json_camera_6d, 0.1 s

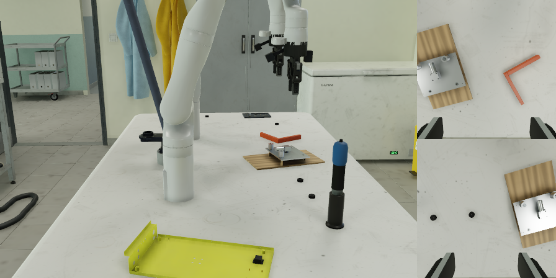R 279 -170 1416, 1 96 28, 2 -28 96, 65. L 277 -270 1733, 1 96 28, 1 -28 96, 84. Camera 1303, -1 -96 -28
{"right": {"position": [0.279, -0.170, 1.416], "rotation": [-1.000, 0.005, 0.020, 0.018, -0.276, 0.961], "gripper": 0.065}, "left": {"position": [0.277, -0.270, 1.733], "rotation": [-1.000, 0.011, 0.010, 0.006, -0.275, 0.961], "gripper": 0.084}}

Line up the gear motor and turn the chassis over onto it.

{"right": {"position": [0.280, -0.164, 1.402], "rotation": [-0.991, -0.027, 0.129, 0.131, -0.275, 0.952], "gripper": 0.025}, "left": {"position": [0.278, -0.252, 1.724], "rotation": [-1.000, 0.018, -0.015, -0.020, -0.275, 0.961], "gripper": 0.050}}
